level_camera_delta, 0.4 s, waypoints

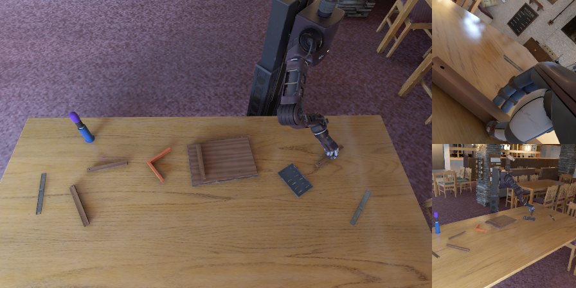R 592 1162 658, 20 94 -27, 57 -33 -75, 18, tips 13 23 104, 20 54 106, 6 54 106, -8 34 51, -18 34 46. Base. Camera 1180, 1 85 52, 100 -2 0

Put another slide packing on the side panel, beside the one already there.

R500500500500500500485t500505499i499497499m500497499r500500500l500500501 B500500500
